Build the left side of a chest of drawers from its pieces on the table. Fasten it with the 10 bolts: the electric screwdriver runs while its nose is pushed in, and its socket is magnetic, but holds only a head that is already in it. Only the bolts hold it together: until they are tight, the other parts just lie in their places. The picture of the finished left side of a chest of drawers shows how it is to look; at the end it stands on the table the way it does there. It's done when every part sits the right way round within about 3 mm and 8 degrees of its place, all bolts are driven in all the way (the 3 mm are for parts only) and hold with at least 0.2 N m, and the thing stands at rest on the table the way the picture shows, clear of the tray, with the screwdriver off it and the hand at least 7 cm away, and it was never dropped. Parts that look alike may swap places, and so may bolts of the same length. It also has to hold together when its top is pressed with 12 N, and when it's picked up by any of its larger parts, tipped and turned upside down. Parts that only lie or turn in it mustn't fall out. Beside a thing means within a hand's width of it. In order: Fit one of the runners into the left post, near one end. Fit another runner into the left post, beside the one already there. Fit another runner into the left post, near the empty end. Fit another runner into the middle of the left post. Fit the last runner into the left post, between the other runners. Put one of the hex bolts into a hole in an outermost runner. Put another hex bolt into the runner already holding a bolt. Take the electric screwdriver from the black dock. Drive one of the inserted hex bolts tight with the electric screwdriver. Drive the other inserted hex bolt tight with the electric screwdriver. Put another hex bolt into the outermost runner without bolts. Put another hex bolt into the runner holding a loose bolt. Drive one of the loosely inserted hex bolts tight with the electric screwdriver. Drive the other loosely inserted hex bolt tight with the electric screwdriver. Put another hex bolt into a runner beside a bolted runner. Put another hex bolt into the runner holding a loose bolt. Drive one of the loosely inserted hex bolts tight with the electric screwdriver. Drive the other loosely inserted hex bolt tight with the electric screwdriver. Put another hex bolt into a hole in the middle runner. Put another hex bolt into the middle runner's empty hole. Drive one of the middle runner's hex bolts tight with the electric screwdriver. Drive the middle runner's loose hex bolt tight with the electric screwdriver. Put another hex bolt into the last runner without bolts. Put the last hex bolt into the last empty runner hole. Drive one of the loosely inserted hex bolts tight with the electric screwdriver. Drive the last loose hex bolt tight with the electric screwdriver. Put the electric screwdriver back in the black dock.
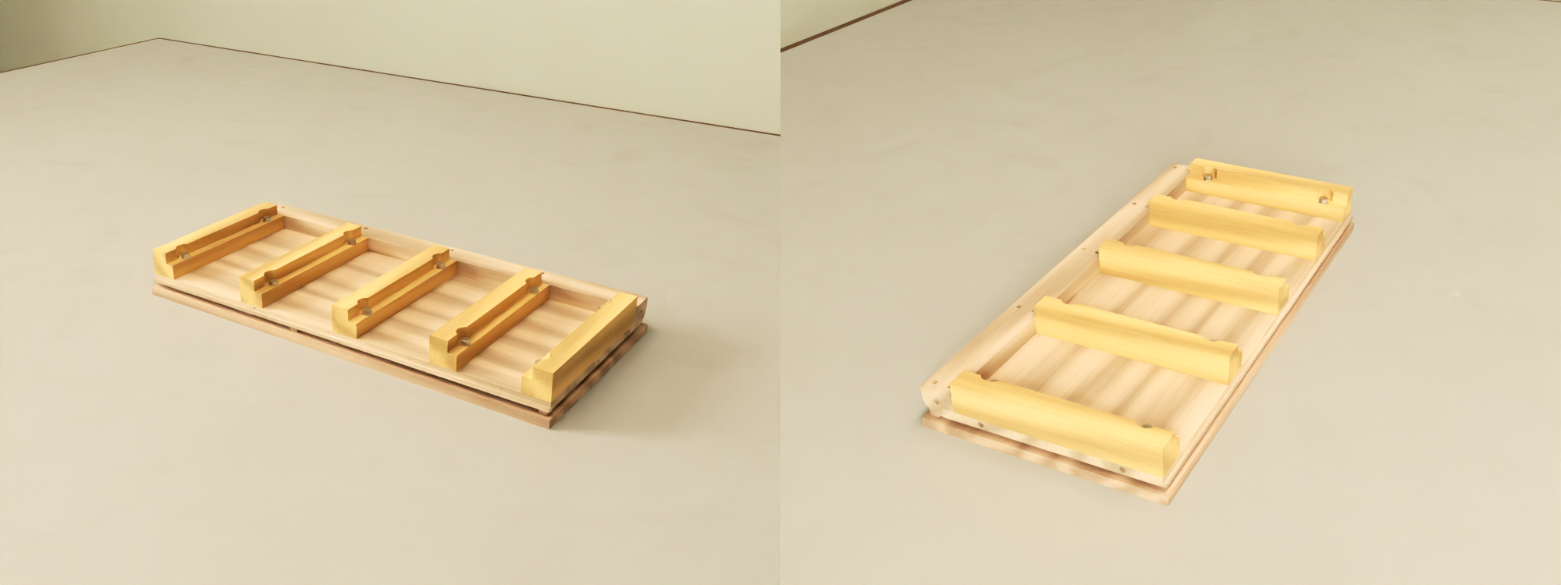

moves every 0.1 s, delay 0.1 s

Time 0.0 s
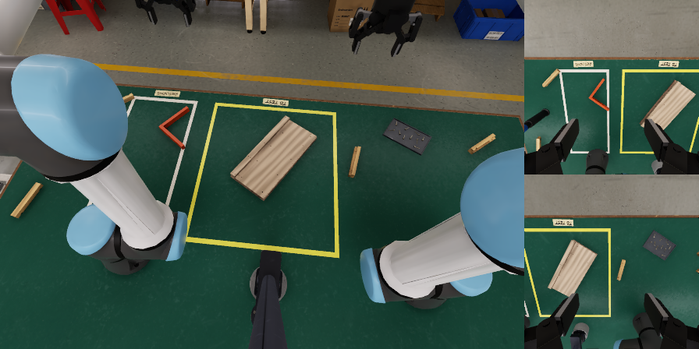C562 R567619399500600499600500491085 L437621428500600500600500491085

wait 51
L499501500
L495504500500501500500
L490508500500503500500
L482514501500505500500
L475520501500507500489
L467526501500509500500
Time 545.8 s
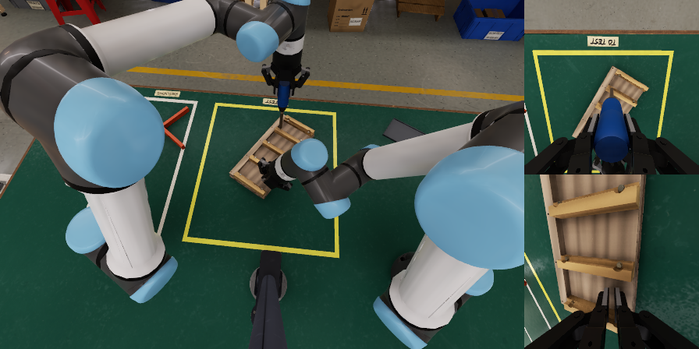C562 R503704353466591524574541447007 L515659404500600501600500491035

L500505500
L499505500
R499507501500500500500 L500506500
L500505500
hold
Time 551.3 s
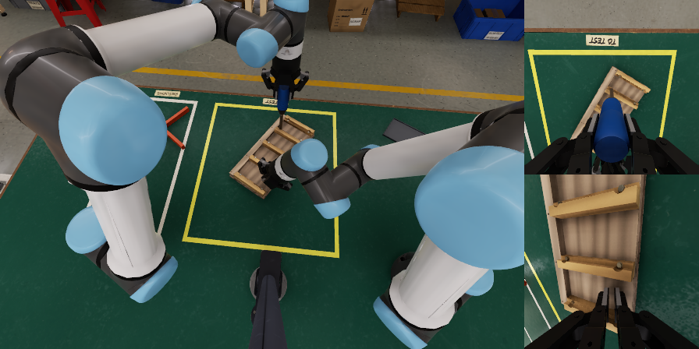C562 R503704354466591524574541447007 L515662405501600501600500491035

hold
hold
hold
hold
L500503500
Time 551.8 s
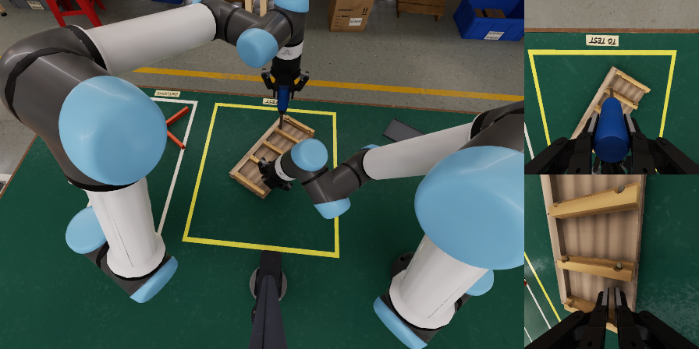C562 R503704354466591524574541447007 L515662405501600501600499491035

L500501500
L500497500
L500493500
L501489498
L504485496
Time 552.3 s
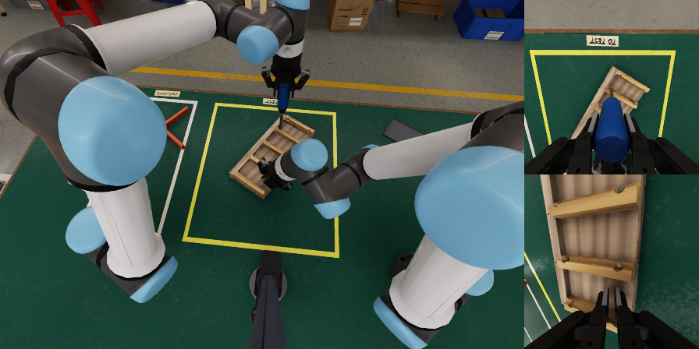C562 R503704353466591524574541447007 L515659404500600500600500491035

L511488491
L519493485
L527496480
L531499479
L528502481
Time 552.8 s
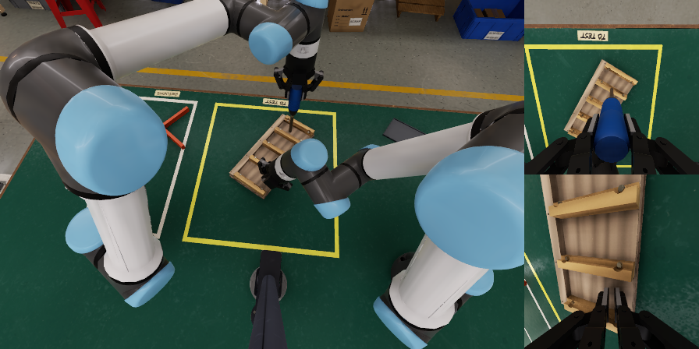C562 R503704353466591524574541447007 L526656396500600501600500491035

L521503485
L511502491
L504502496
hold
hold
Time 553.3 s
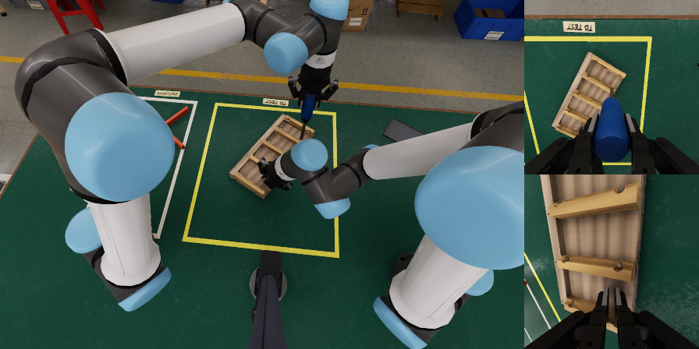C562 R503704353466591524574541447007 L533658392500600501600500491035

L500499500
hold
hold
hold
hold
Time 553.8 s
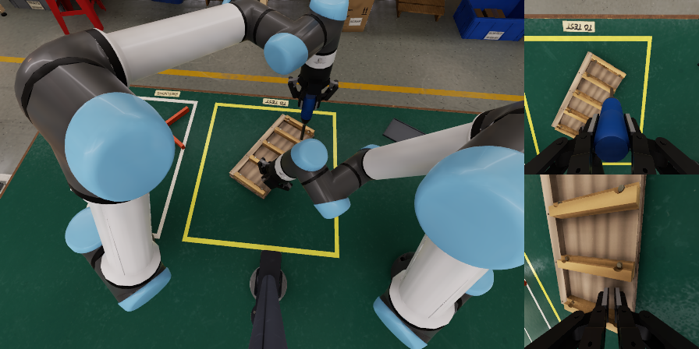C562 R503704353466591524574541447007 L533658392500600501600500491035

hold
hold
hold
hold
hold
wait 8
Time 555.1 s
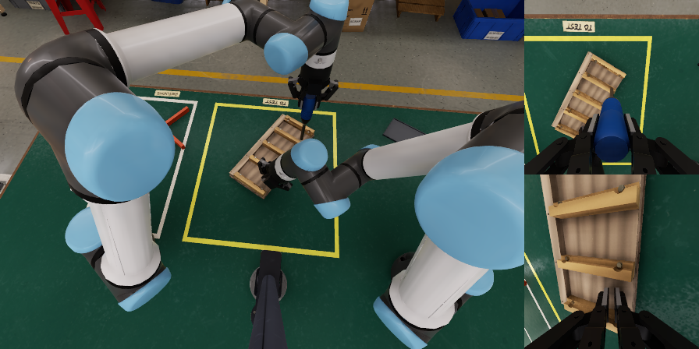C562 R503704353466591524574541447007 L533658392500600501600500491035

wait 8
L500500500
L500503500
L501505500
L501506500
L500506500
L500506500
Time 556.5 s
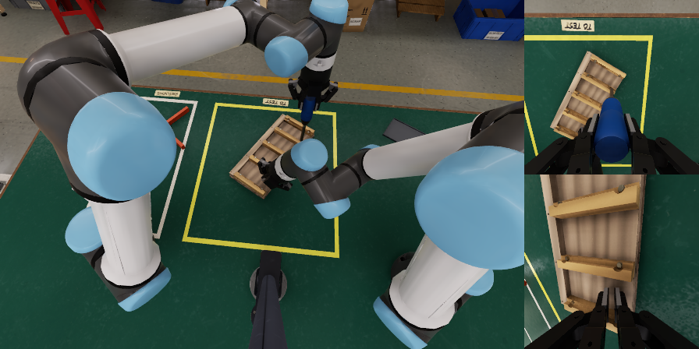C562 R503704354466591524574541447007 L533660392500600501600500491035

L500506500
hold
hold
hold
L500505500
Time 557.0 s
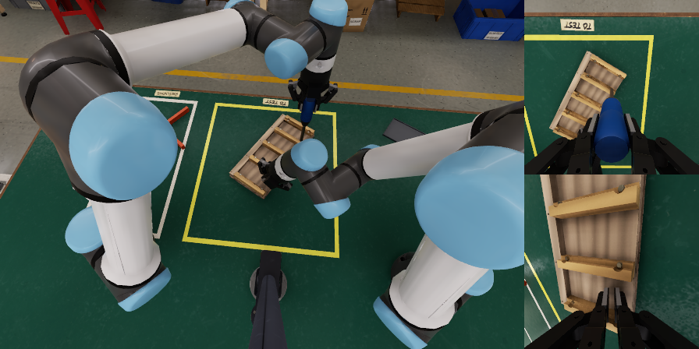C562 R503704354466591524574541447007 L533661392500600501600500491035

L500505500
L500505500
hold
L500505499
hold
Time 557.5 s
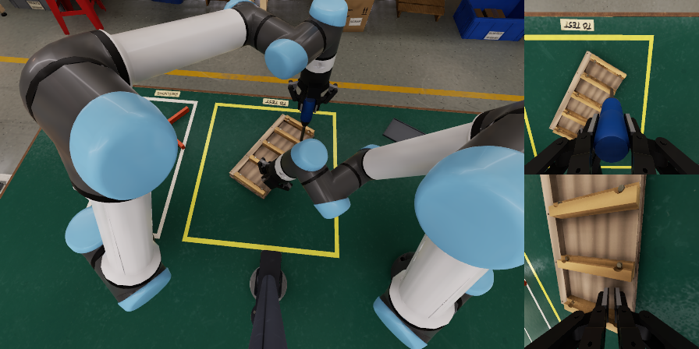C562 R503704354466591524574541447007 L533661392500600501600500491035

L500506500
hold
hold
hold
hold
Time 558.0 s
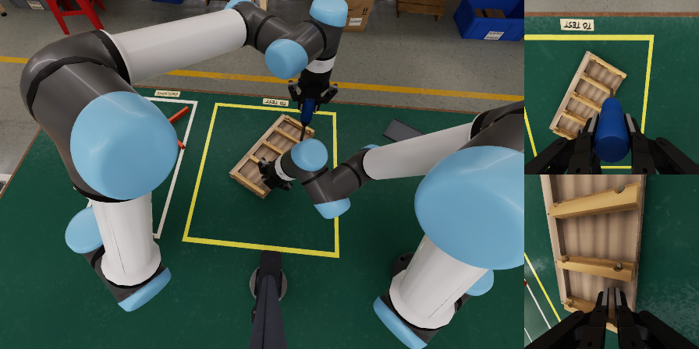C562 R503704354466591524574541447007 L533661392500600501600500491035

hold
hold
hold
hold
hold
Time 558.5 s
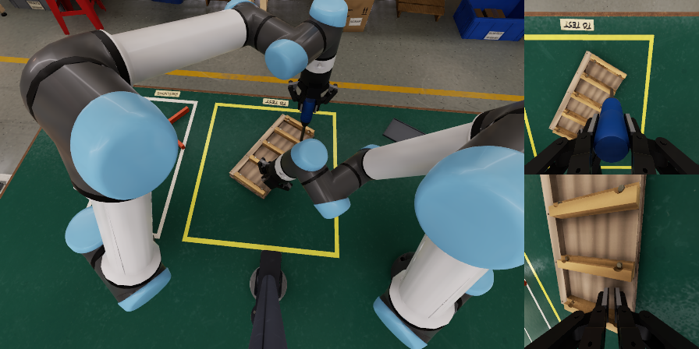C562 R503704354466591524574541447007 L533661392500600501600500491035

hold
hold
L500505499
hold
hold
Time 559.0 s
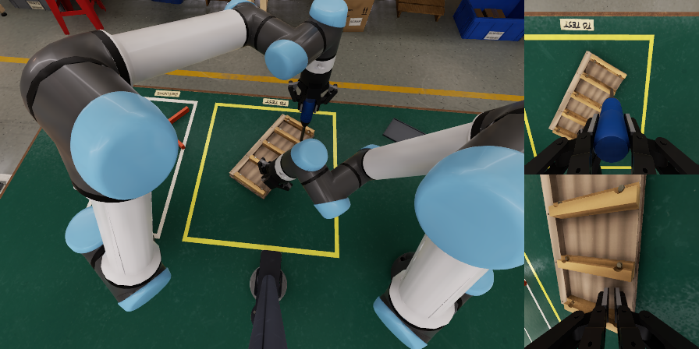C562 R503704354466591524574541447007 L533661392500600501600500491035

L500506500
hold
hold
hold
hold
